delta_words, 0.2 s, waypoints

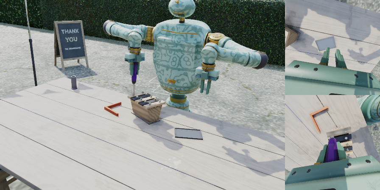R -31 426 1396, -1 100 0, 81 1 59, 28. L 347 453 1208, 0 100 0, 85 0 -53, 20. Base. Camera 692, 2 38 93, 100 -4 0

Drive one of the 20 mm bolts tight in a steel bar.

R right 1 up 11 near 2 tipaway 0 close 28 L left 1 tipnear 1 open 1
